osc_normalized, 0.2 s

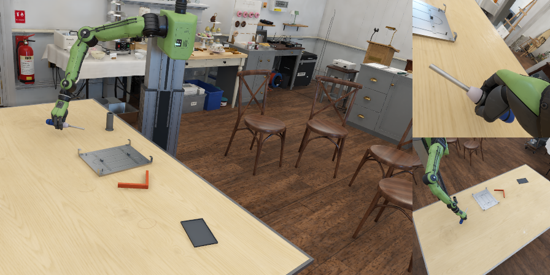R 150 -628 811, -12 0 -99, 85 -52 -10, 8, tips 15 36 122, 24 59 124, 7 59 124, -10 44 56. Base. Camera 2065 -723 1657, -82 41 -40, 38 91 15

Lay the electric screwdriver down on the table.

[-0.004, 0.006, -0.015, 0.016, -0.026, -0.105, 1.00, 0.000, 0.000, 0.000, -0.006, -0.006, -0.005, 0.000, 0.000, 0.000, 0.000, 0.000, 0.000, 0.000, 0.000, 0.000]
